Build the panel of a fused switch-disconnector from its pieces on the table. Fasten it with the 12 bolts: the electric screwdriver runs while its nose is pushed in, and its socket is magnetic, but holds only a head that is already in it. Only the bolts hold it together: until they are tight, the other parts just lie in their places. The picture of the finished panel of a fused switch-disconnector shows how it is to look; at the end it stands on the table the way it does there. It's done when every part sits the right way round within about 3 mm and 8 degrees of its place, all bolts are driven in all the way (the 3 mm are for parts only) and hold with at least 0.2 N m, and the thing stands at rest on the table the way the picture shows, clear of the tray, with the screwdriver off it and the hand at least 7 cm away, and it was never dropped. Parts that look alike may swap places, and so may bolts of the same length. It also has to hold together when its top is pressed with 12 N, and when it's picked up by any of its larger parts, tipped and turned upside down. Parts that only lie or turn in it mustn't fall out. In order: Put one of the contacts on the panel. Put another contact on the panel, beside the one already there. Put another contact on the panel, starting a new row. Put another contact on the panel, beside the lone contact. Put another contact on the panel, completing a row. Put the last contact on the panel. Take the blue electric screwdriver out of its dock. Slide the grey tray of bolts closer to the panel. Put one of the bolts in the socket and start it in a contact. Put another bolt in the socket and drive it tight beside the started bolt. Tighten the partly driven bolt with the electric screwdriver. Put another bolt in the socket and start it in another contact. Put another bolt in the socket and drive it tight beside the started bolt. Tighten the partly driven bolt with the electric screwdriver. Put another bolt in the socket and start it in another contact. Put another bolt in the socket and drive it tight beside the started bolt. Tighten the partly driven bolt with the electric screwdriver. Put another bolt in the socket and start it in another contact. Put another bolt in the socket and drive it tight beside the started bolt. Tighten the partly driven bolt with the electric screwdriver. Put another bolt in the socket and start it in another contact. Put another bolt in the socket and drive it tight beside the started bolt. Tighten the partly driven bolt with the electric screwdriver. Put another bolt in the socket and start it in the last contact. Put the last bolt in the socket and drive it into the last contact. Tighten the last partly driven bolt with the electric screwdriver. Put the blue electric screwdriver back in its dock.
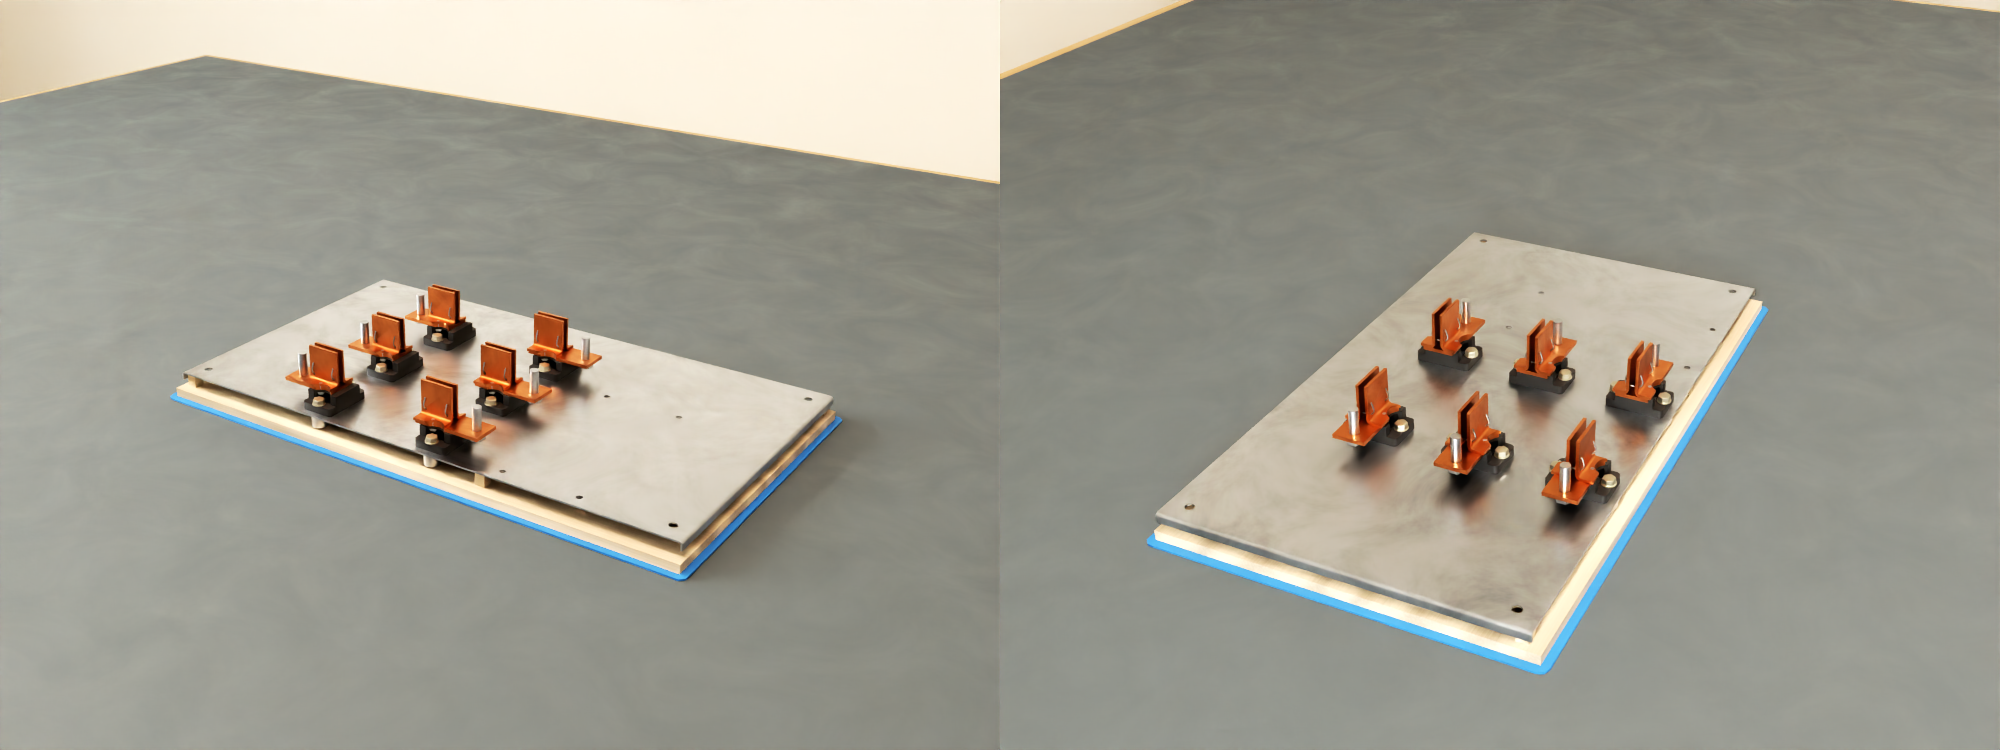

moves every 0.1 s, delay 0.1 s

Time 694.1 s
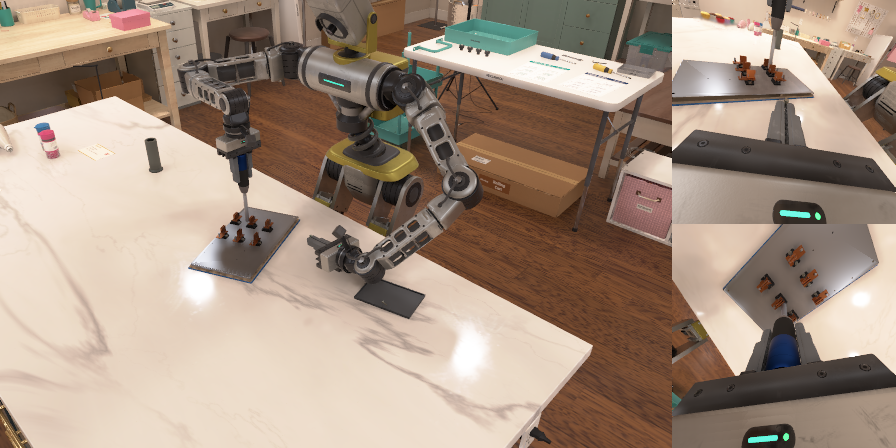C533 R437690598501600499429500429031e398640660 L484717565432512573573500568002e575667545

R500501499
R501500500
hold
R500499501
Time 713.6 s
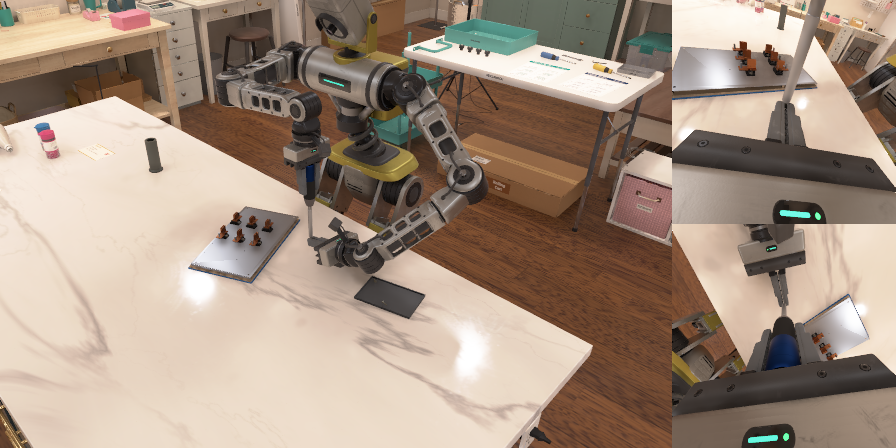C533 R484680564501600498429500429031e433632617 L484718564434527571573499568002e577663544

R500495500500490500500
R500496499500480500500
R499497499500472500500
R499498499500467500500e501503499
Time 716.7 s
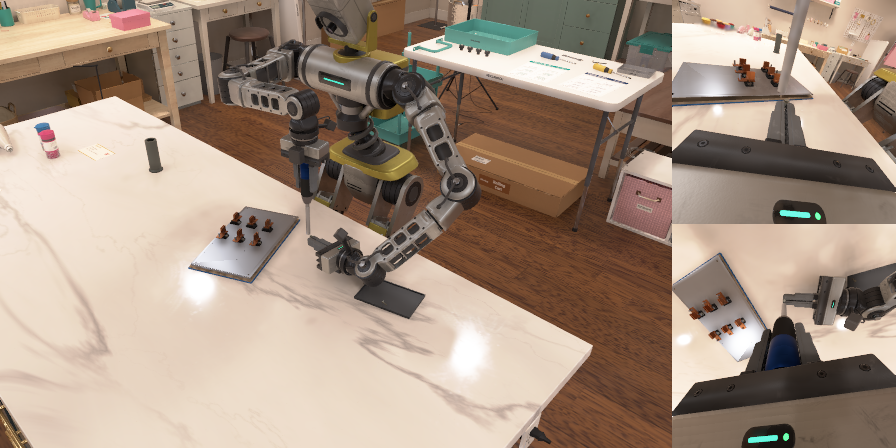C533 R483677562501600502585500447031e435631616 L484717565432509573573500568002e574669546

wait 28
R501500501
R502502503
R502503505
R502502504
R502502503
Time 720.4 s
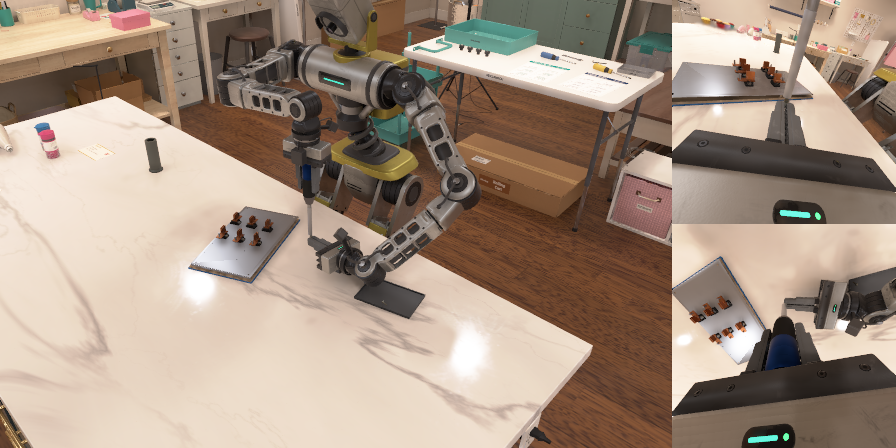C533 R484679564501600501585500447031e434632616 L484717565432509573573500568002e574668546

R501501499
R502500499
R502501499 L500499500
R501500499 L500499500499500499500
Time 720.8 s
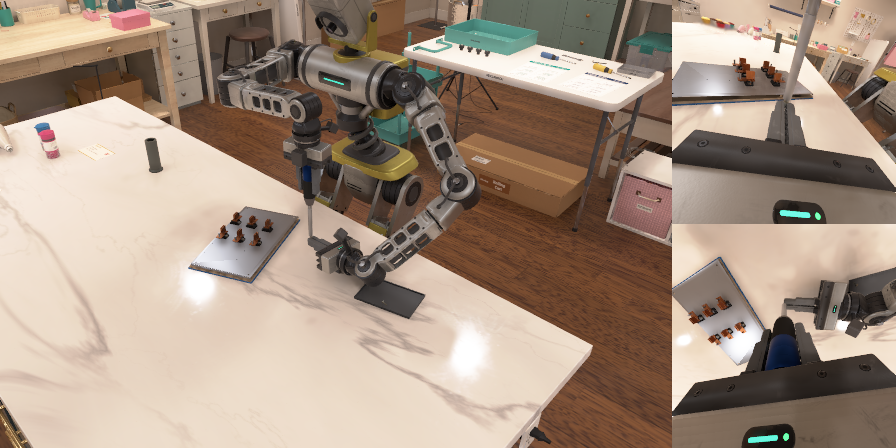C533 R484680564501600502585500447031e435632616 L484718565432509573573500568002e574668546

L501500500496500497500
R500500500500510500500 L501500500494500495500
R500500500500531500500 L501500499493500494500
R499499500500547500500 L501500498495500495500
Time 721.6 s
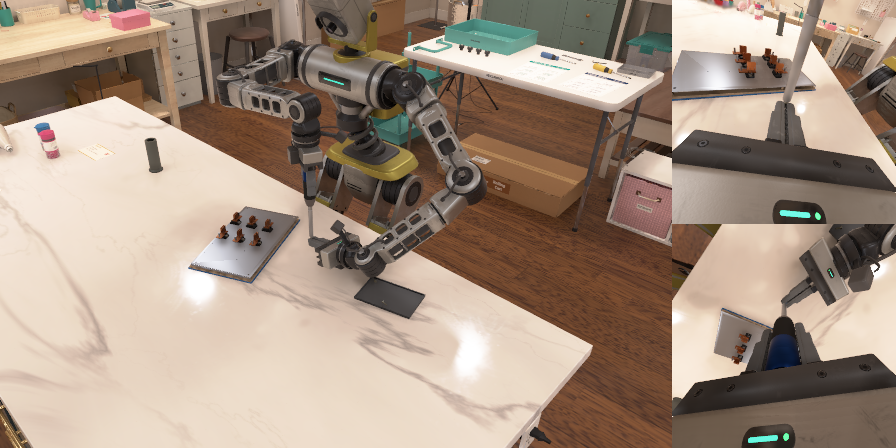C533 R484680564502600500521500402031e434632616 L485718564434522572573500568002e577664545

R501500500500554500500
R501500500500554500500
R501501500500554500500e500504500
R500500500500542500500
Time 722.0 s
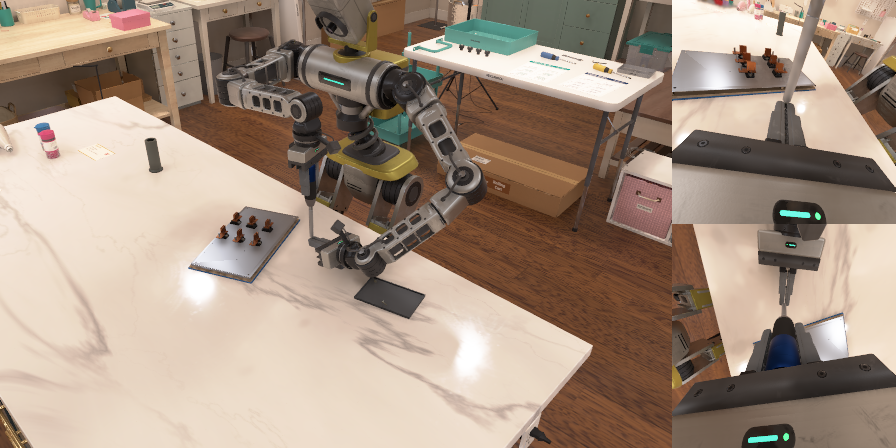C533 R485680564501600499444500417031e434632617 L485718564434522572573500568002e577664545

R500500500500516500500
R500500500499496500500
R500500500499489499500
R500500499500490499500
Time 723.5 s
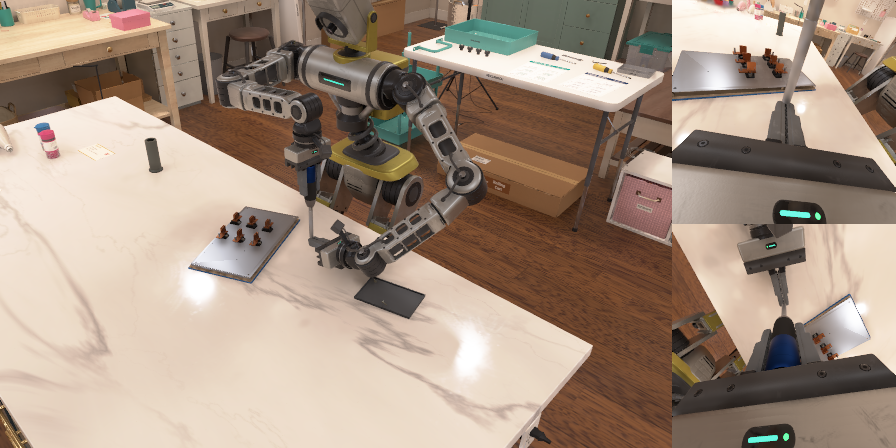C533 R485681564501600499429500429031e434633616 L485718564434523571573500568001e577664545

R500500500
hold
hold
hold
hold
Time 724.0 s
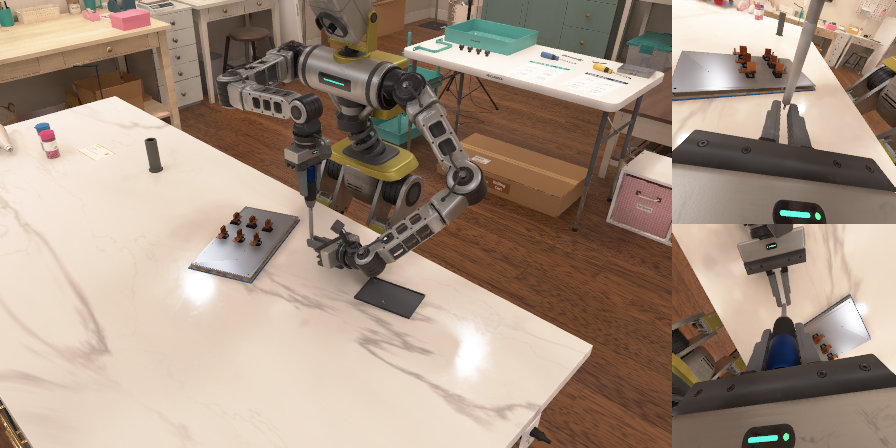C533 R485681564501600499429500429031e434633616 L485718564434523571573500568011e577664545

hold
hold
hold
hold
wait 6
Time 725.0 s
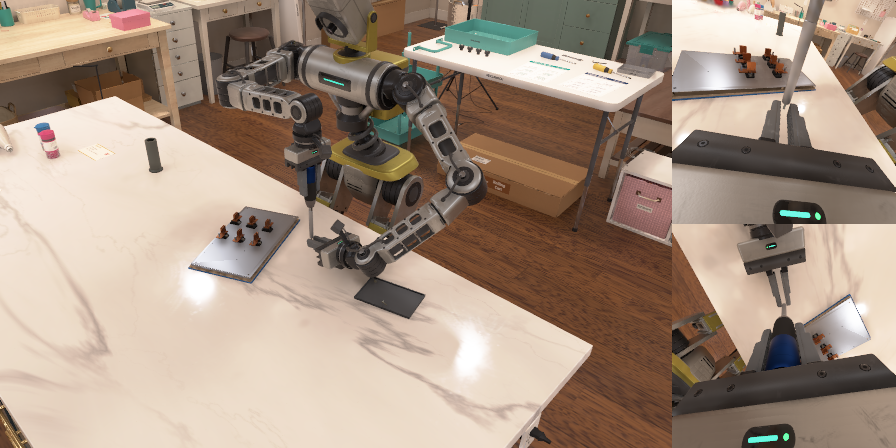C533 R485681564501600499429500429031e434633616 L485718564434523571573500568011e577664545

hold
hold
hold
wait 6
R500497500 L501499499
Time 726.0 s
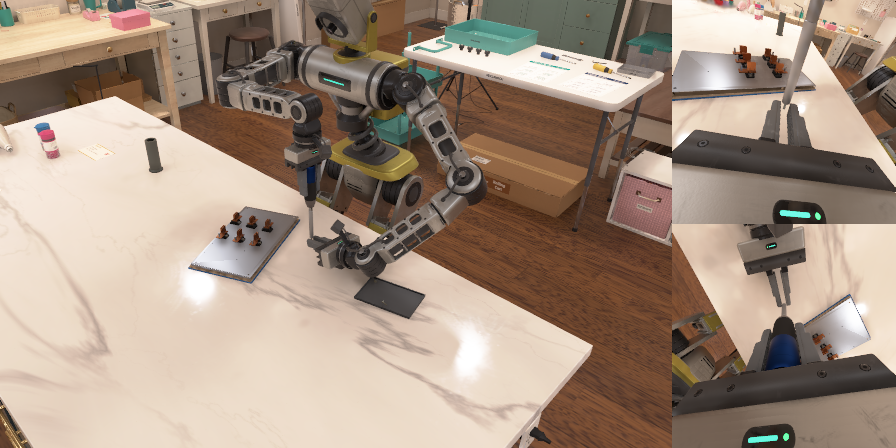C533 R485681564501600499429500429031e434633616 L485718564434523571573500568011e577664545

R500491500 L505498494
R495487503 L511498487499498496500
R483490513 L518500479499494486500
R470495522 L524503473499489476510
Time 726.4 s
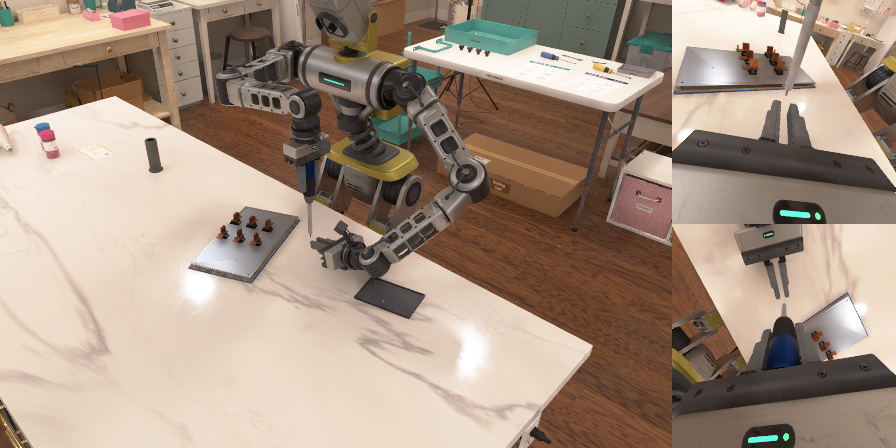C533 R483677565501600499429500429031e433632617 L488717560433526570572496570011e579662544

R462500529 L528506470499486469500
R459503532 L530507469499484465500
R458504532 L529507469498481464500e513471500
R458504532 L528507469497479465500
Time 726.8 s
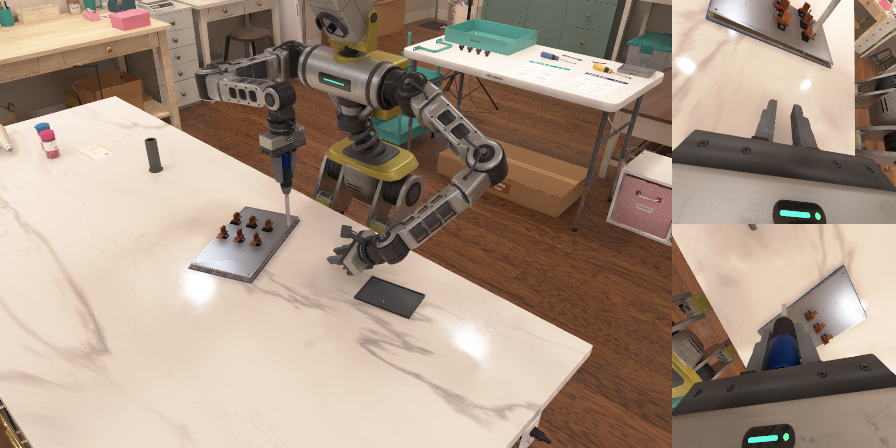C533 R466678577502600498429500429031e418633628 L500720548440557555546469583021e587651544

R459505533 L528506468497478467500
R460505533 L529505468496476468500
R464507531 L529505469493473470500
R472510525500500500500 L530505470491472472500
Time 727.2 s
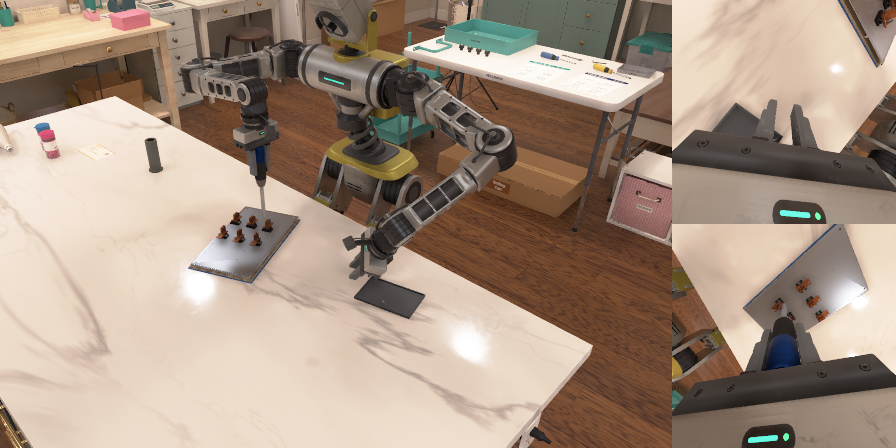C533 R449680591502600498429500430031e404635645 L513722534459585534498462593021e591642545

R485514514 L531504470489471473500
R495514504 L531503470489471475500
R499508500 L527503472489473478500
L522504477491477482500
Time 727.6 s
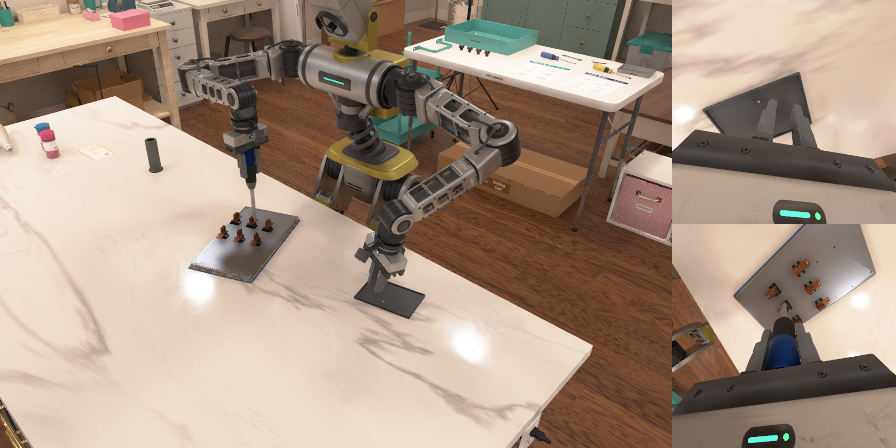C533 R443686596501600498429500429031e400638655 L526724522486599508449486585021e593639546

L513508487494486488500
L506510495
L502507499500499498500
hold
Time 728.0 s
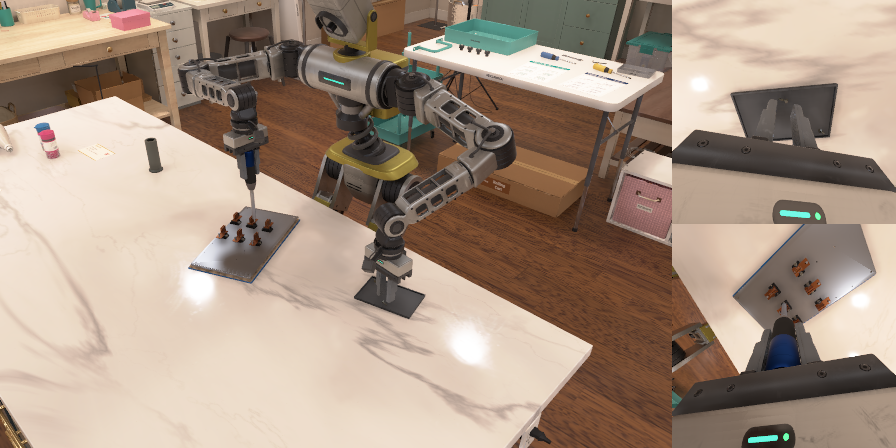C533 R443686596501600498429500429031e400638655 L531727517500600500434500575021e590640544

hold
hold
hold
hold
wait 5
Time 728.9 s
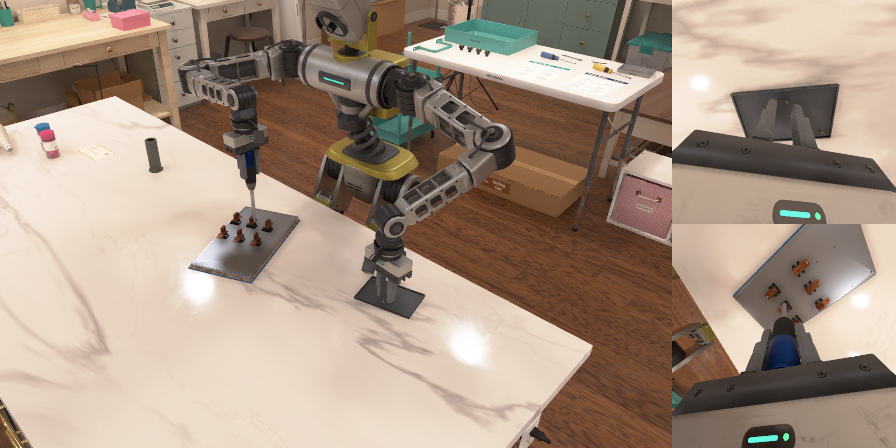C533 R443686596501600498429500429031e400638655 L531727517500600500434500575021e590640544

hold
hold
hold
hold
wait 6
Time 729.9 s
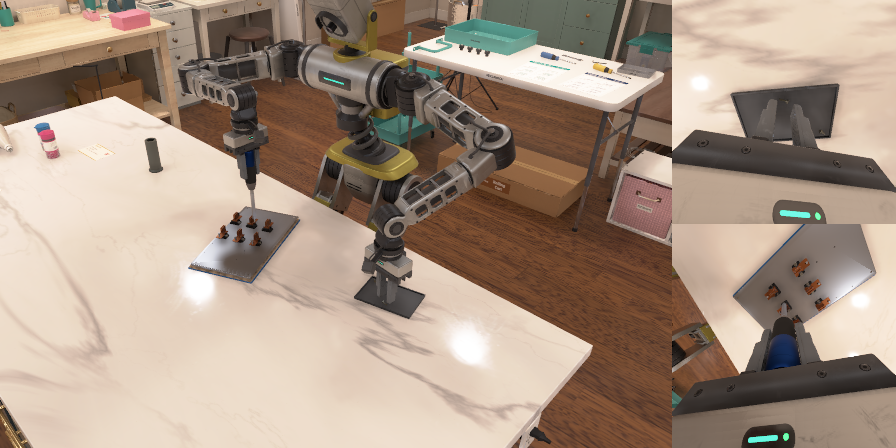C533 R443686596501600498429500429031e400638655 L531727517500600500434500575021e590640544

hold
hold
hold
hold
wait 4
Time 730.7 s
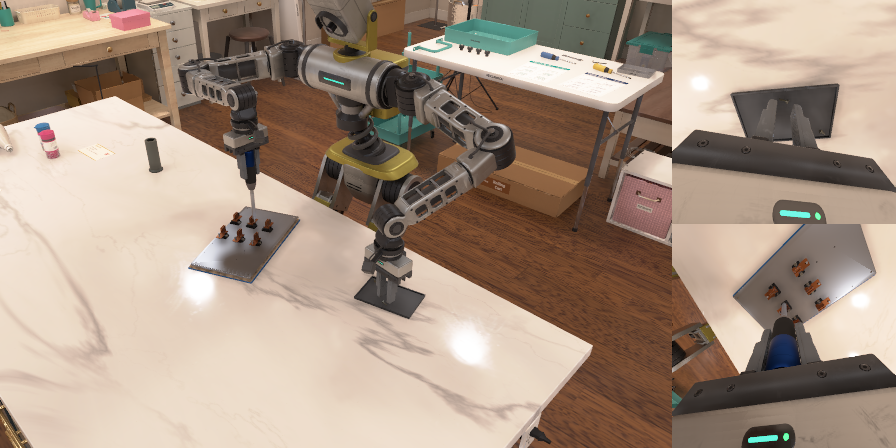C533 R443686596501600498429500429031e400638655 L531727517500600500434500575021e590640544

hold
hold
hold
hold
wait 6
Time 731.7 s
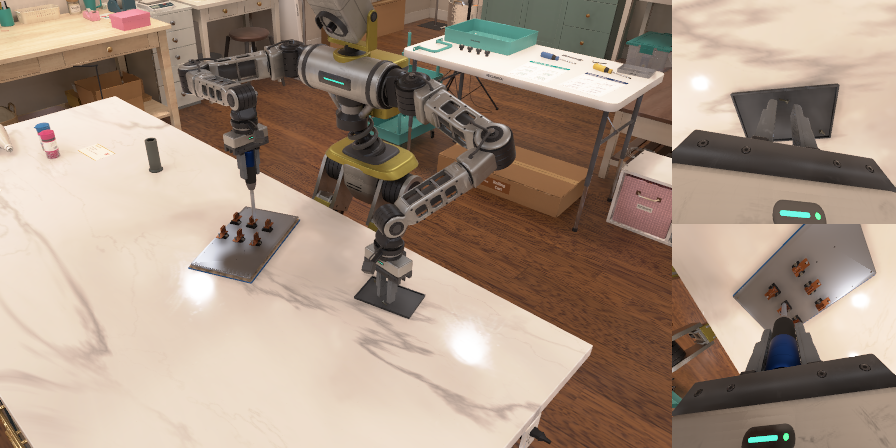C533 R443686596501600498429500429031e400638655 L531727517500600500434500575021e590640544

hold
hold
hold
hold
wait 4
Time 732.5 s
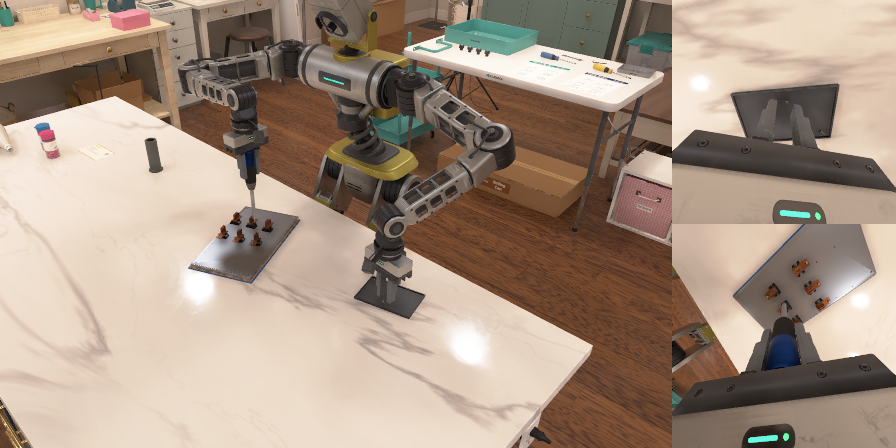C533 R443686596501600498429500429031e400638655 L531727517500600500434500575021e590640544

hold
hold
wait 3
R500500501 L500502500
R501502501 L500505500
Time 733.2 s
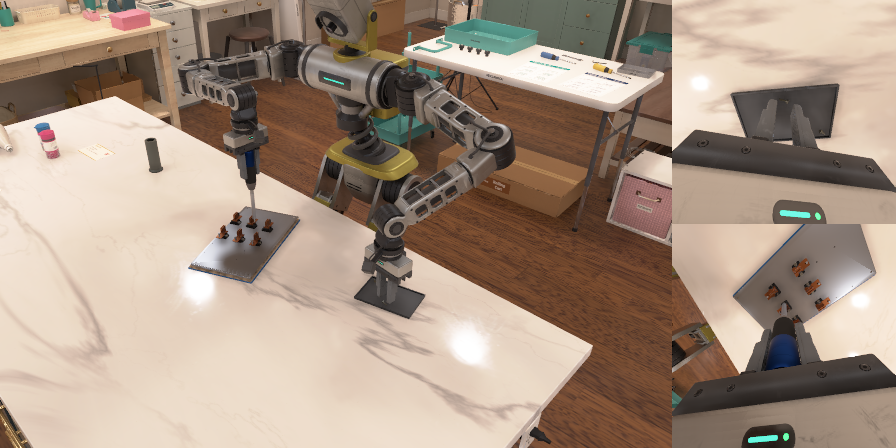C533 R443686596501600498429500429031e400638655 L531727517500600500434500575021e590640544

R501503500 L500507500500501500500
R500504499 L501506500
R500504500 L501504500
R500503500 L500503501
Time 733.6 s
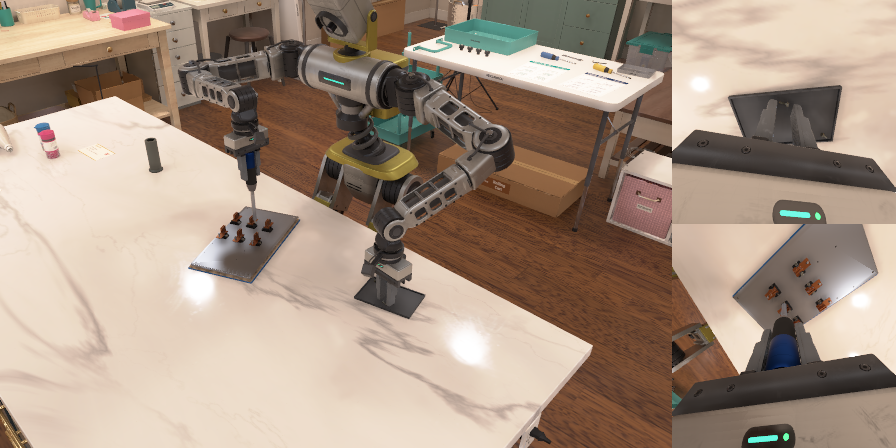C533 R443687596501600498429500429031e400639655 L531729517500600500435500576021e589641544

R500502500 L499503501500501500500
R501502501
R501502501 L500502500
R500502500 L500501500500500500496
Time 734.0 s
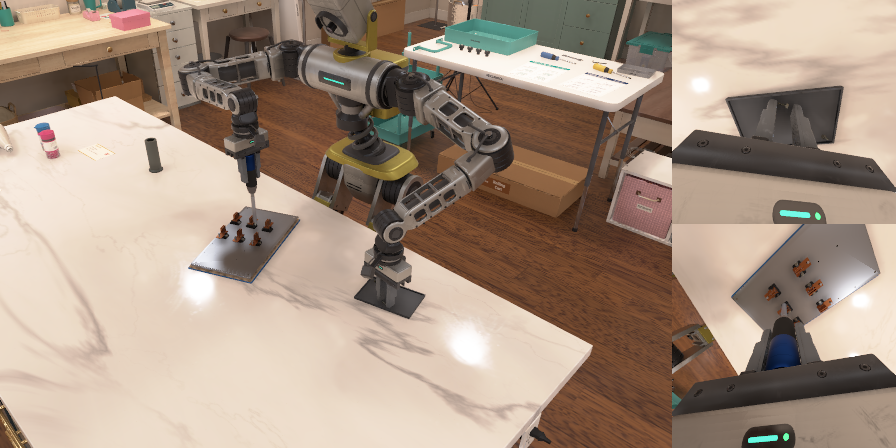C533 R443689596501600498429500429031e400640655 L531730517500600500436500577021e588642544

L500501499
R501501499 L500501499500500500494
R501501501
R500501502 L500501500
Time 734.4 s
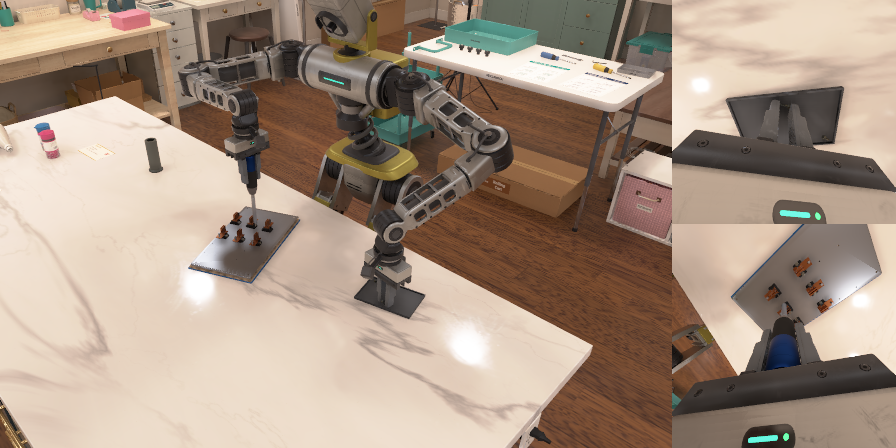C533 R443690596501600498429500429031e400640655 L531731517500600500436500577014e588642544

R498501502 L500500500
R497501500 L501499500
R499501499 L503499502
R501500498 L506498505
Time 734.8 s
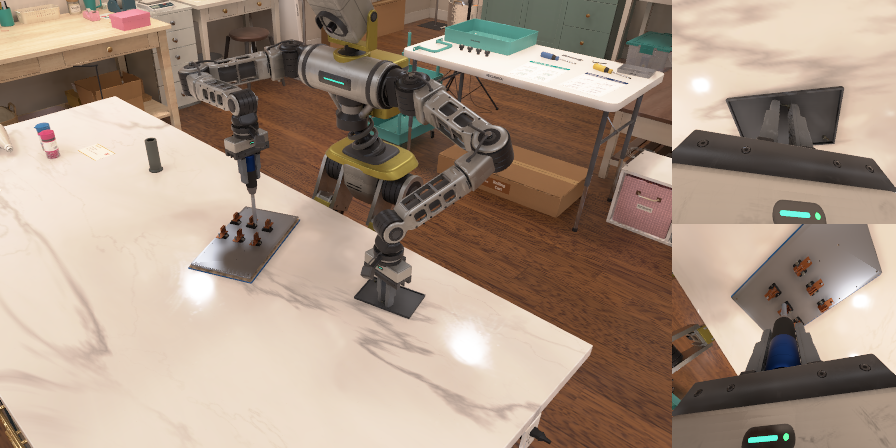C533 R443690596502600498429500429031e400640656 L531731517500600500436500577013e588642544

R502501499 L508499507
R501501501 L509500507
L506501504
R499501501 L502502501500500500503
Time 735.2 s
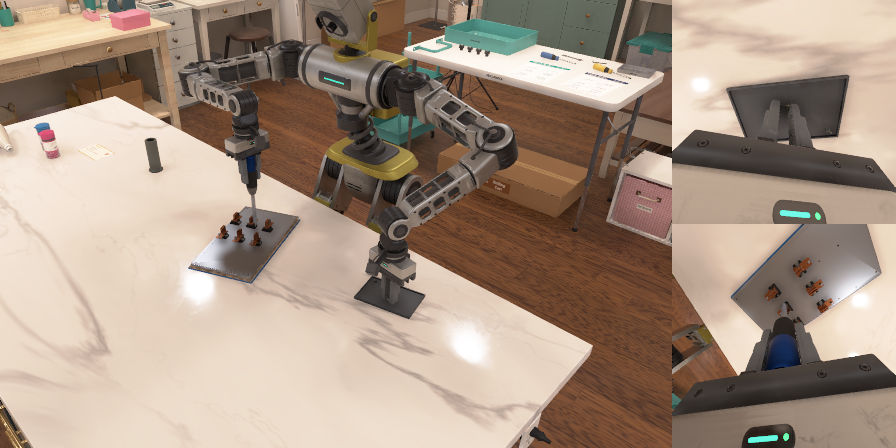C533 R443690596501600498429499429031e400640655 L534730519500600500436500577013e592641545

R499502500
R500502500 L499501500500500500506
R500503500
hold
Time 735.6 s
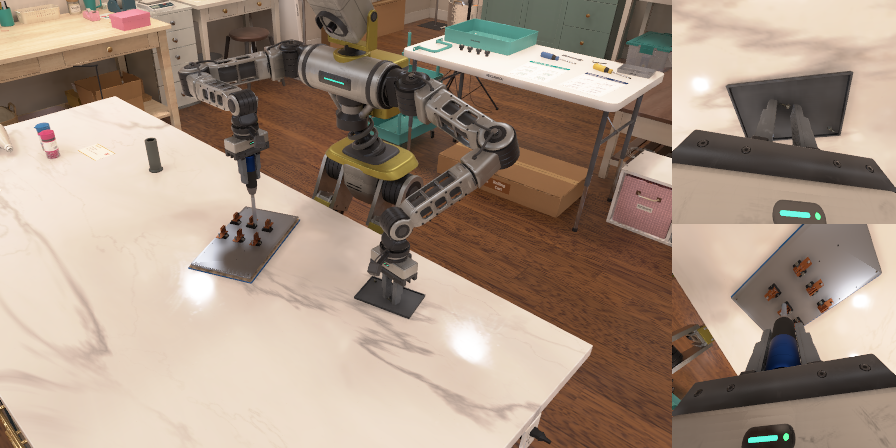C533 R443690596502600498429500430031e400640656 L534731520500600500436500576021e592641546

L499499500
L499497500
L500494500
L500492500
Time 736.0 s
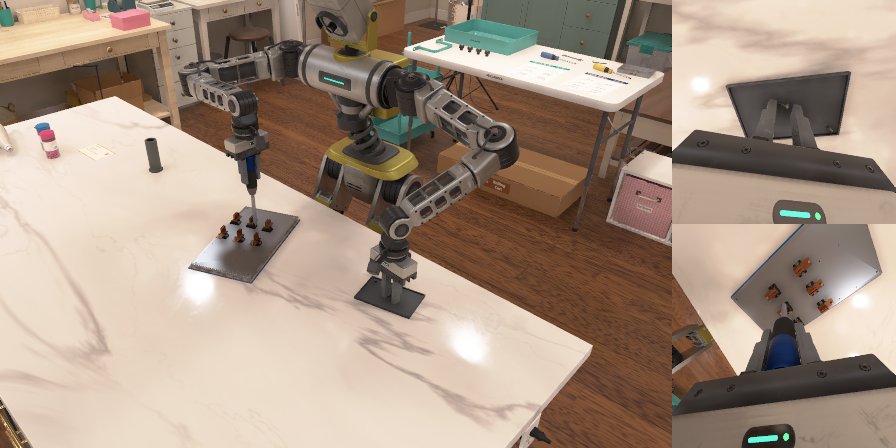C533 R443690596502600498429500429031e400640656 L534730520500600500436500577021e592641546

L500494500
hold
hold
L500500500
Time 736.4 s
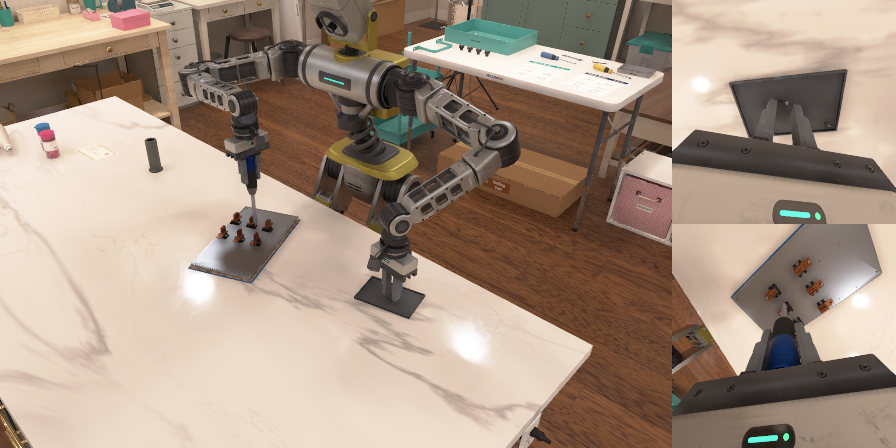C533 R443690596502600498429500430031e400640656 L534728520500600500436500577021e593640546

hold
hold
hold
hold
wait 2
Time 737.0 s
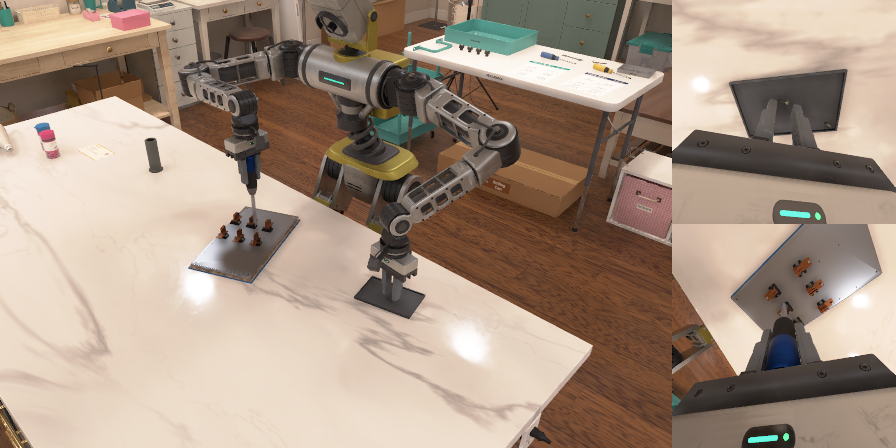C533 R443690596502600498429500430031e400640656 L534728520500600500436500576021e593640546

hold
R500501500 L500499500500503500500
R500499500 L500497500499509500500
R500498499 L500496499499518499488
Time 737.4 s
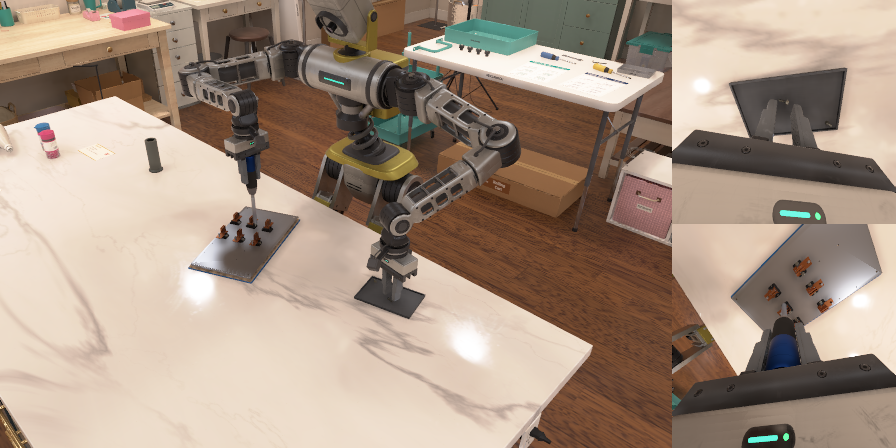C533 R443690596502600498429500430031e400640656 L534728520500600500438500579021e593640546

R500498499 L500498498499528498500
R500498500 L500500497499534498500
R500499500 L500500498499536498500
R500500501 L501500498499536497500e497497497
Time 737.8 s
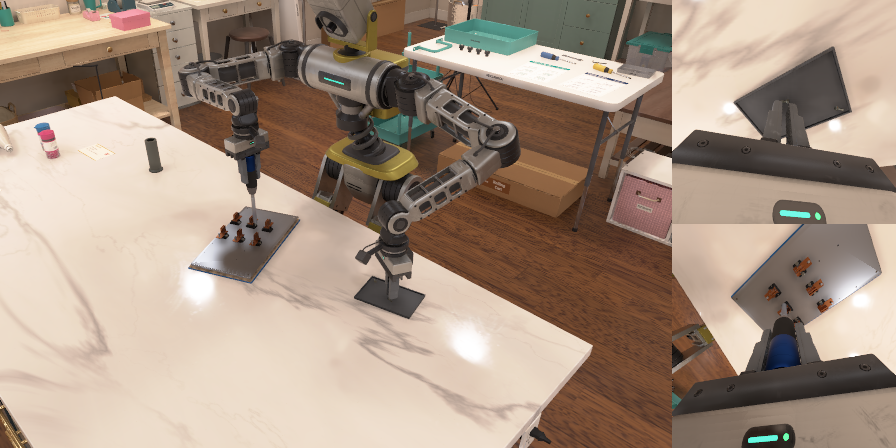C533 R443690596501600498429500429031e400640655 L534727519502600498476503597008e593640546

R500501501 L501500497499536497500
R499500500 L500499496500537497500
R499500499 L501500498500537497500
R500500498 L501500498500536497500
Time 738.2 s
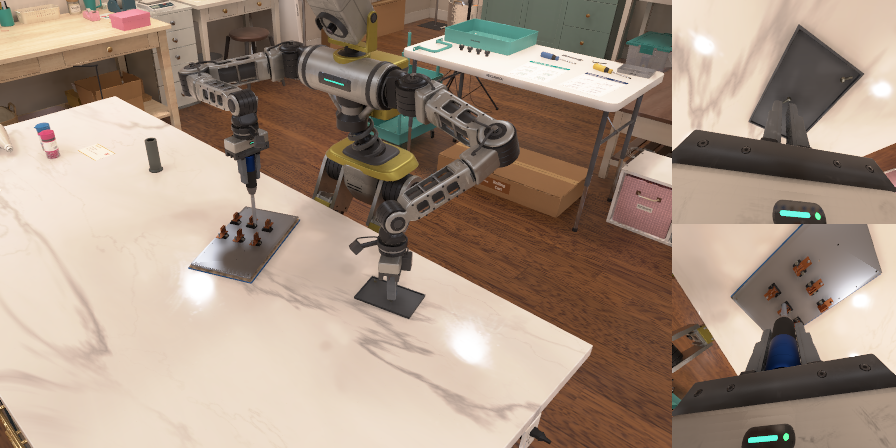C533 R443690596502600498429500430031e400640656 L535726517505600495530503595008e592639545

R502500498 L501500498500535496500
R502500500 L501500498500531496500
R501499502 L500502498500523498500
R499499503 L500502499500514499500
